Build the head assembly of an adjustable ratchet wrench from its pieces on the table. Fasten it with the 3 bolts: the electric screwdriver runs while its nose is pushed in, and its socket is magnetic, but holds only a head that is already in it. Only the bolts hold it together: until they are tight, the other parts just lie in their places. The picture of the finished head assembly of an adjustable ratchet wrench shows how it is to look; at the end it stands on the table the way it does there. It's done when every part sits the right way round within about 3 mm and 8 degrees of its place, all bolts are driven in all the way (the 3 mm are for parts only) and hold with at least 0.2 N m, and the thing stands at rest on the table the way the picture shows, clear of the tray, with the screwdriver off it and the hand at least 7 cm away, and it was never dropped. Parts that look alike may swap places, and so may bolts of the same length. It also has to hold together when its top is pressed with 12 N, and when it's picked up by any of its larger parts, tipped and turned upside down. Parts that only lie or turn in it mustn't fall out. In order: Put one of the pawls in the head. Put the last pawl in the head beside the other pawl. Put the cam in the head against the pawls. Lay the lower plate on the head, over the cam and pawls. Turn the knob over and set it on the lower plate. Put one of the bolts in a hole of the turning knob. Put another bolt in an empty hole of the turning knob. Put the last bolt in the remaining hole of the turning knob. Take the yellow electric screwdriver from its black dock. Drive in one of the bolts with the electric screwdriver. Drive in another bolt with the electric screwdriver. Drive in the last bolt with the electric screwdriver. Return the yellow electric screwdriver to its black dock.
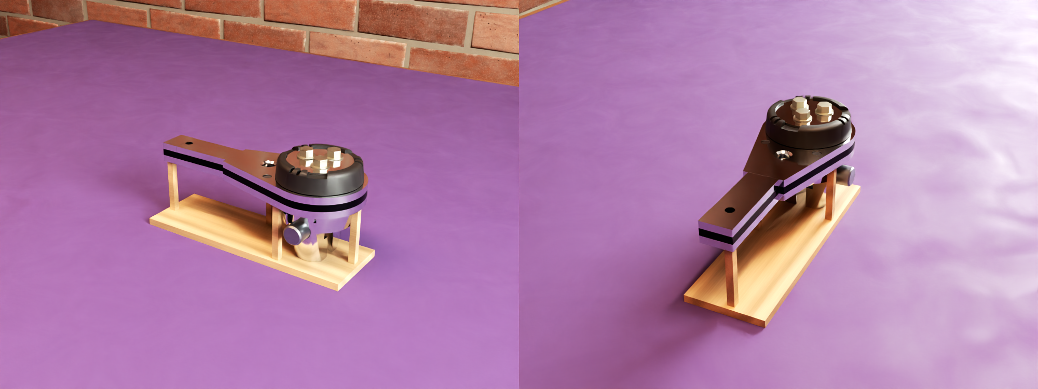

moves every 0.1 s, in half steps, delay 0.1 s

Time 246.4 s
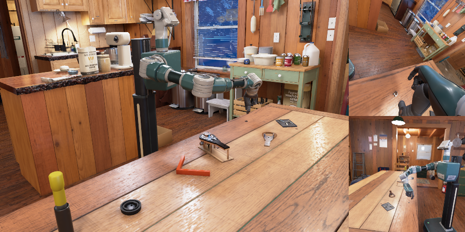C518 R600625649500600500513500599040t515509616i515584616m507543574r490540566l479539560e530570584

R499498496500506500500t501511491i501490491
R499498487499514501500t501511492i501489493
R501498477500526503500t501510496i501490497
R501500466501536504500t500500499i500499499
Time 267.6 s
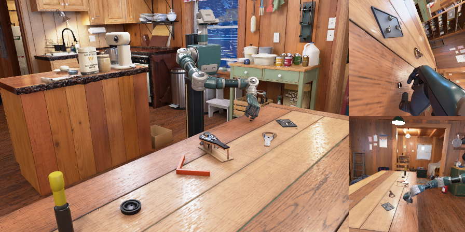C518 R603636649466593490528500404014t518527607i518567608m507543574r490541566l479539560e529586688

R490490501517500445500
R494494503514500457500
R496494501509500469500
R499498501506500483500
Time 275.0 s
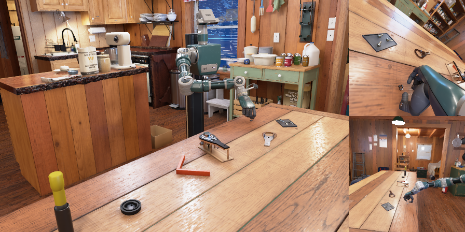C518 R604637649500600500528500404014t518527607i518567608m507543574r490541566l479539560e514591689

R508506503
R508508503
R508508503
R506508503
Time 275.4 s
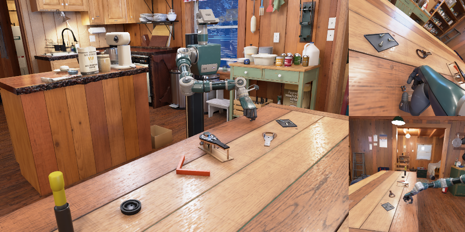C518 R606639649500600500528500404014t518527607i518567608m507543574r490541566l479539560e516592689

R504506502
R504504502
R504502502e503496497
R503502503
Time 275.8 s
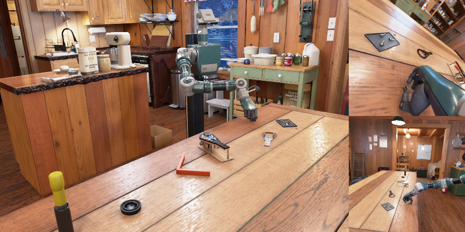C518 R607640649500600500528500404014t518527607i518567608m507543574r490541566l479539560e517592689

R500502503
R501504504
R501504504
R500504503
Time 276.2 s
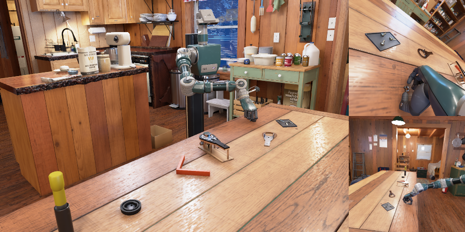C518 R607641650500600500528500404014t518527607i518567608m507543574r490541566l479539560e517592689

hold
R499504501
R500498503
R500498503i499500500
hold
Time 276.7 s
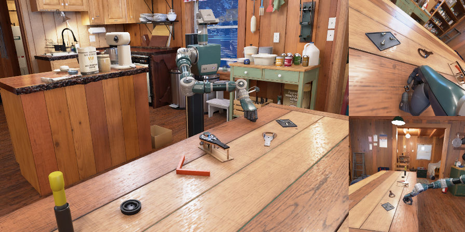C518 R607641650500600500528500404013t518527607i517567608m507543574r490541566l479539560e517593689

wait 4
Rt500501500
Rt500505500i501495500
R501496504
Rt500504500i501495500
R501496501i500495500
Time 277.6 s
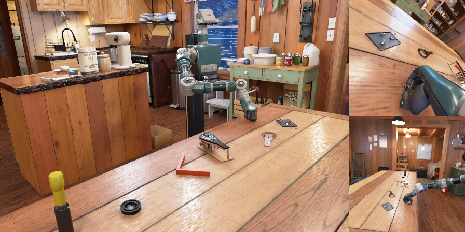C518 R607641650500600500528500404007t518531607i518562608m507543574r490541566l479539560e517592689

Rt500502499i500495500
Ri500495500
Rt500499499i500499499
Rt500502498i500498498l500500499
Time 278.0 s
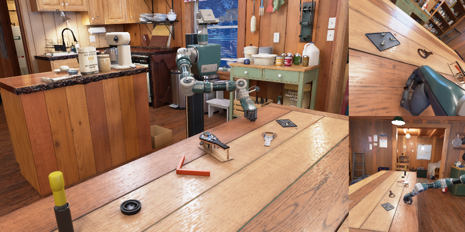C518 R607641650500600500528500404005t517531607i518558608m507543574r490541566l479539560e517592689

Rt501505498i501496497m500500497r500500497l500500497
Rt501506498i501495497
Rt500505498i501494497m500500497r500500497
Rt500506497i501493497m500500497r500500497l501500498
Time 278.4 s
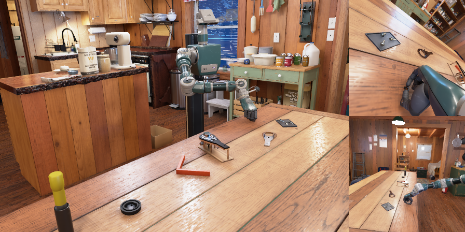C518 R607641650500600500528500404004t518532607i518559608m507543571r490541563l479540557e517592689

Rm500500497l501500498
Rm500500497r500500497l500500498
Rm500500497r500500497l500500498
Rm500500497l500500498
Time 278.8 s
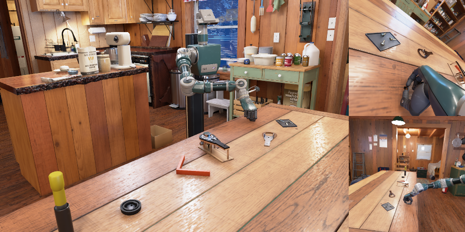C518 R607641650500600500528500404004t518532607i518559608m507543567r490541559l479540554e517592689

Rm500500497r500501497l500501498
Rl500501498
Rm500501498
Rr499501499l500501499
Rm500501499
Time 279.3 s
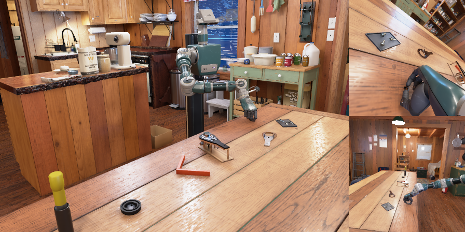C518 R607641650500600500528500404004t518533607i518559608m507545563r490542556l478542551e517592689

Rr499502499l500501499
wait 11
Ri502492496
hold
hold
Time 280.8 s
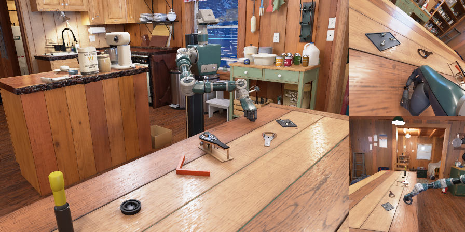C518 R607641650500600500528500404004t518533607i519559608m507545563r489543556l478542551e517592689

R501496501
R501490501
R497480500
R492470500500504500500
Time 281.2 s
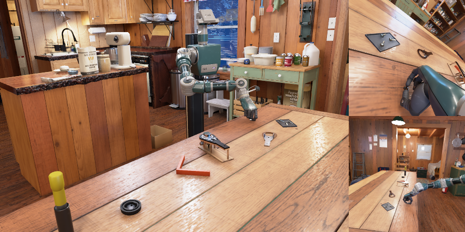C518 R606639649500600500528500404004t518532607i519559608m507545563r489543556l478542551e517592689

R480462491501512501500
R468456481501518501500
R456452468503526500500
R446452460504532502500
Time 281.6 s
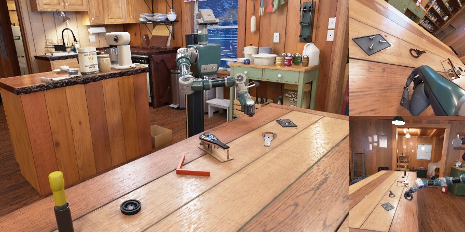C518 R600630645500600501516501401004t518532607i519559608m507545563r489543556l478542551e514588687

R438456454507536502500e483472488
R432456452507538502500
R431454453506540500500
R432454454506540500500
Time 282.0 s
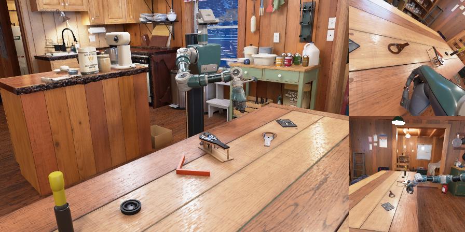C518 R585621635501600506487506401004t518532607i519558608m507545563r489543556l478542551e510583685

R433452456506540500500
R432452457506540500500
R430452456504540499500
R430454456506540497500e489468491
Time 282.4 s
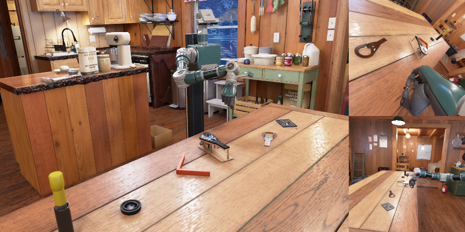C518 R571611625505599510459511410004t518532607i519558608m507545563r489543556l478542551e507578683

R429456454506538497500
R431456453504538499500
R432458454503540497500
R432456454503540497500
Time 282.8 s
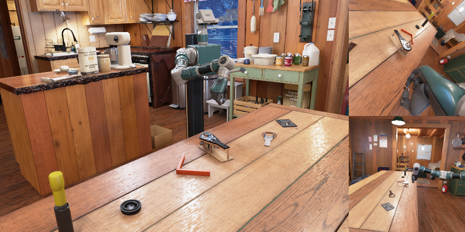C518 R555602615511599511435516426004t518532607i519558608m507545563r489543556l478542551e506571682

R432458457504538496500
R435460460503536497500
R444466467503532497500
R458474476501526499500
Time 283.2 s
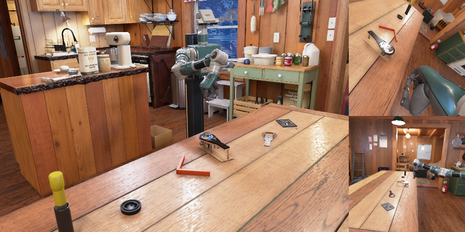C518 R541593606517598511418520446004t518532607i519558608m507545563r489543556l478542551e508563680

R471482484499518499500
R482488490499512499500i500493496
R492494497
R499498501
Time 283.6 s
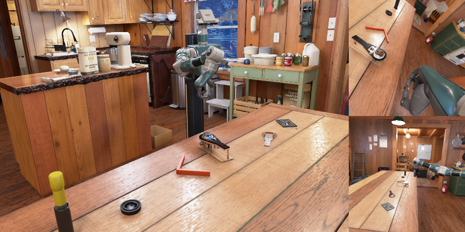C518 R537591602519598510413521455004t518532607i518558608m507545563r489543556l478542551e510560680

hold
hold
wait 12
B502499500
B507497500
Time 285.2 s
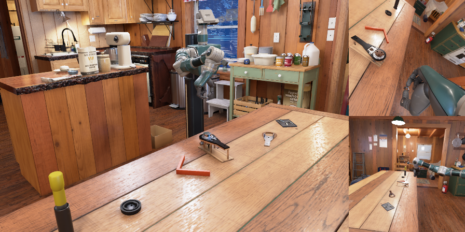C518 R537591602519598509413521455004t518532607i518558608m507545563r489543556l478542551e510560680

B515494501
B523491502
B531488503
B537486503
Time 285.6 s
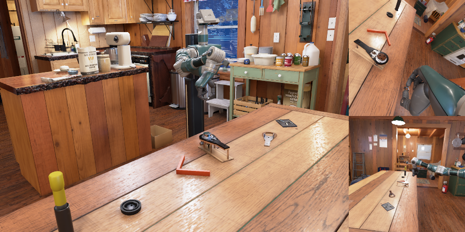C518 R538591593519598510414521454004t518532607i518558608m507545563r489543556l478542551e511560670

B542483503
B546482503
B549481504
B549481504
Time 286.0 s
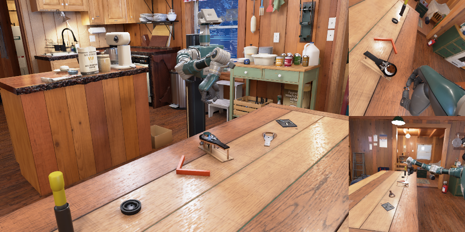C518 R541591572519598510414521453004t518532607i518558608m507545563r489543556l478542551e513560649

B548481504
B546482503
B543483503
B538485503
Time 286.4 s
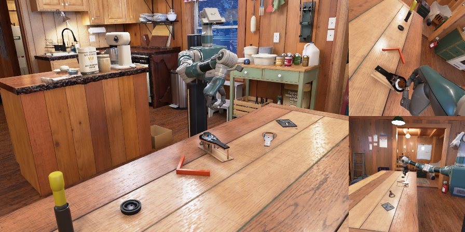C518 R545591550519598510415521452004t518532607i518558608m507545563r489543556l478542551e516560627

B532487502
B525490502
B518493501
B509497501
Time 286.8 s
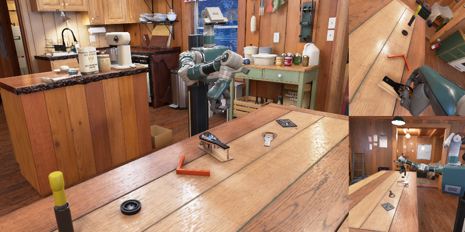C518 R547591537519598510415521452004t518532607i518558608m507545563r489543556l478542551e517560615

hold
hold
hold
hold
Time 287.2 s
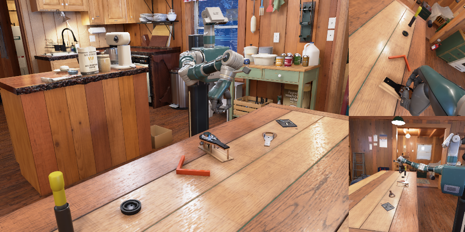C518 R548591538519598510415521452004t518532607i518558608m507545563r489543556l478542551e518560614

hold
hold
hold
hold
hold
